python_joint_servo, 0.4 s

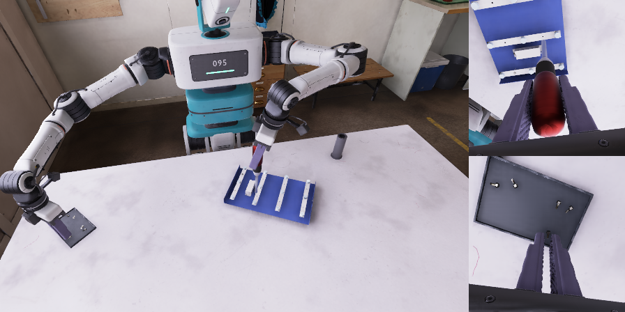R joints 62 64 -66 53 -99 82 -158, 472 -595 36, 0 0 -100, 57 82 0, 9. L joints 101 31 -95 94 -67 81 123, 440 63 213, -14 -23 -96, 87 -49 -1, 35. Torso joints 343. Base. Camera 1037 -87 801, -73 10 -68, 17 98 -4
right.servo_j([1.073, 1.115, -1.143, 0.928, -1.726, 1.428, -2.756])
right.gripper.move(0.009)
left.servo_j([1.771, 0.535, -1.667, 1.646, -1.167, 1.420, 2.145])
left.gripper.move(0.035)
torso.move(0.343)
base.move(0.000, 0.000, 0.000)

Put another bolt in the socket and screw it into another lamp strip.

right.servo_j([1.061, 1.122, -1.144, 0.949, -1.722, 1.420, -2.742])
right.gripper.move(0.010)
left.servo_j([1.767, 0.539, -1.669, 1.649, -1.171, 1.417, 2.142])
left.gripper.move(0.025)
